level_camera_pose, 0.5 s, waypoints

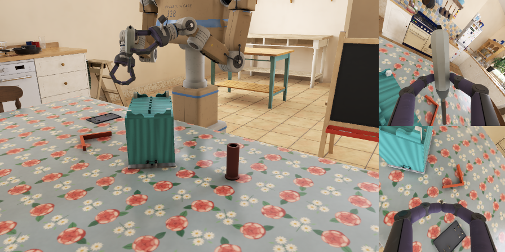R -310 288 1378, -13 85 -50, -95 -25 -17, 0, tips 0 -8 129, 0 6 130. L -208 98 1142, -82 25 -51, -54 -63 56, 23, tips 0 20 145, 0 -19 146. Base. Camera 494, 0 33 94, 100 1 0
R422572594487585450405475483000t500500500i500500500 L448525536418525449446437556023t500500500i500500500 B500500500

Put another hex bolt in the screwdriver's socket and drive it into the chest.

R434561571483572433405470492000t500504498i500493496 L450527536421532448444430543008t500475489i500540476
